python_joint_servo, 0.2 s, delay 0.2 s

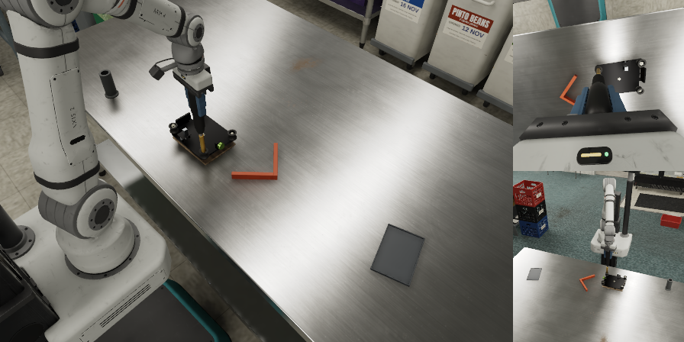R joints -16 9 123 -1 48 22, 444 106 217, 0 -1 -100, 10 99 -1, 34. Torso joints 460. Base. Camera -43 -594 923, 47 46 -75, 70 -72 -1
arm.servo_j([-0.274, 0.154, 2.150, -0.012, 0.841, 0.381])
arm.gripper.move(0.034)
torso.move(0.460)
base.move(0.000, 0.000, 0.000)

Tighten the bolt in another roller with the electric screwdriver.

arm.servo_j([-0.269, 0.152, 2.151, -0.021, 0.843, 0.382])
arm.gripper.move(0.000)
